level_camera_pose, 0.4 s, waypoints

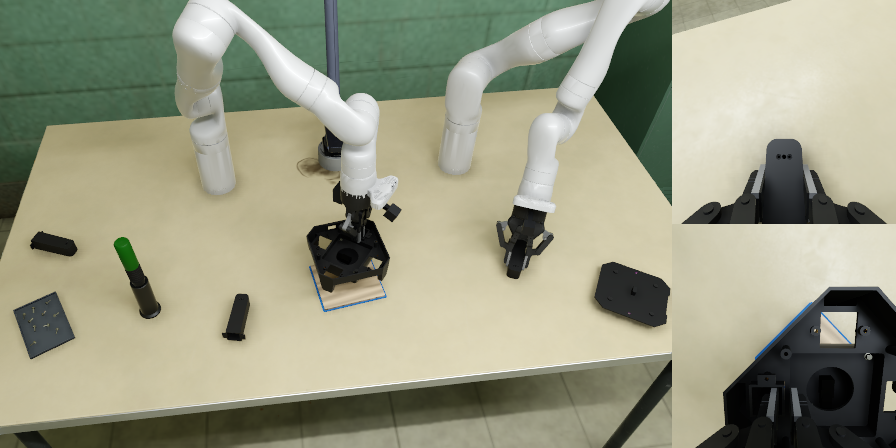R 43 990 905, 1 100 0, -49 1 -87, 10. L 423 1090 908, -16 86 -48, -95 0 32, 29. Camera 1121, 0 73 68, 100 1 0
R511747476501600500451501413010 L606773477484586452405500532029

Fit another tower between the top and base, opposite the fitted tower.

R511732477501600500451500413010 L606773477484586452405500532000
